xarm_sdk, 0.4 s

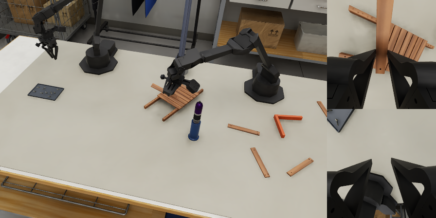R 190 -656 98, 7 22 -97, -54 -82 -22, 36. L 317 -2 94, -25 -18 -95, -95 23 21, 20. Camera 1261 138 887, -72 -12 -69, -21 98 4
right.set_servo_cartesian([189.7, -655.6, 97.5, -167.4, 3.5, -32.5])
right.set_gripper_position(457)
left.set_servo_cartesian([317.4, -1.6, 94.2, 167.7, -13.3, -101.0])
left.set_gripper_position(251)

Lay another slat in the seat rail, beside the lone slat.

right.set_servo_cartesian([175.5, -724.5, 69.7, -176.8, 1.0, -35.9])
left.set_servo_cartesian([321.6, 1.1, 80.3, 176.1, -4.4, -113.0])
left.set_gripper_position(192)
